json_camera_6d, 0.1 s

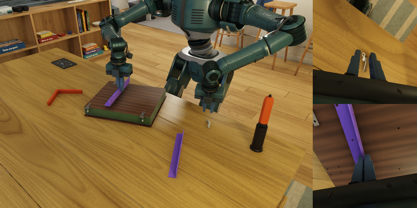R -165 -74 1218, 1 85 53, 96 14 -24, 2. L 219 21 1113, 9 68 73, 94 18 -28, 20. Base. Camera 661, 0 -85 -52
{"right": {"position": [-0.165, -0.074, 1.218], "rotation": [0.275, -0.508, 0.817, 0.961, 0.138, -0.238], "gripper": 0.002}, "left": {"position": [0.219, 0.021, 1.113], "rotation": [0.318, -0.710, 0.629, 0.944, 0.176, -0.278], "gripper": 0.020}, "base": [0.000, 0.000, 0.000]}

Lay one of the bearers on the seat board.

{"right": {"position": [-0.164, -0.071, 1.219], "rotation": [0.275, -0.507, 0.817, 0.961, 0.139, -0.237], "gripper": 0.000}, "left": {"position": [0.220, 0.021, 1.113], "rotation": [0.318, -0.710, 0.629, 0.944, 0.177, -0.277], "gripper": 0.020}, "base": [0.000, 0.000, 0.000]}
